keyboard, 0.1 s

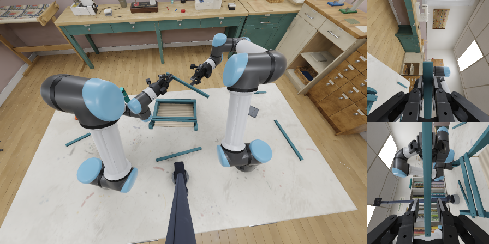R 63 549 608, -62 0 -78, 0 100 1, 36. L -86 547 623, 62 0 79, 0 -100 0, 18. Camera 847, 0 87 50, 100 0 0

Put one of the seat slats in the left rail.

R> d3 w4 L> a2 f2 s2 k1 x18
